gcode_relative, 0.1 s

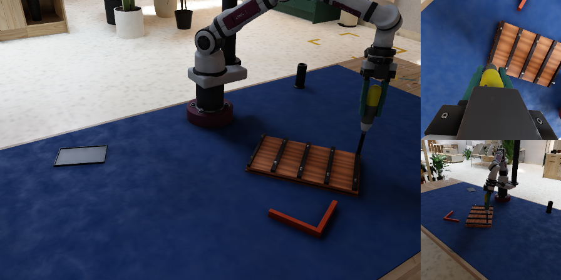R 486 222 181, 16 -13 -98, -64 -77 0, 33. Camera 1036 -634 653, -72 45 -53, 52 85 1

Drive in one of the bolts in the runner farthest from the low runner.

G91 G1 X0.0 Y0.0 Z0.0 A0.0 B0.0 C0.0 S22.8
